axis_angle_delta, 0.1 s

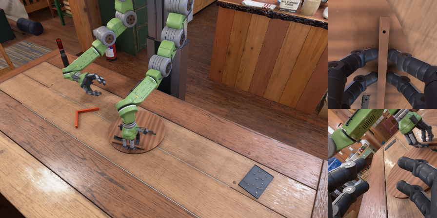R 461 -63 931, 2 100 0, 73 -1 -69, 40, tips 18 -28 146, 18 28 146, -18 28 146, -18 -27 146. L 587 258 784, 0 1 -100, 95 32 0, 8, tips 18 13 146, 18 -12 147, -18 -12 147, -18 12 147. Base. Camera 1112 807 1710, -61 -42 -68, -56 83 0

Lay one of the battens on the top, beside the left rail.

right position: 0.0 0.0 0.0; thumb: 0.0 0.0 0.0; index: 0.0 0.0 0.0; middle: 0.0 0.0 0.0; ring: 0.0 0.0 0.0
left position: 0.0 0.0 0.0; rotation: 0.55 -0.14 -0.83 0.1; gripper: 1.1; thumb: 0.0 0.2 0.0; index: 0.0 -0.1 0.0; middle: 0.0 -0.1 0.0; ring: 0.0 0.2 0.0
base: 0.0 0.0 0.0
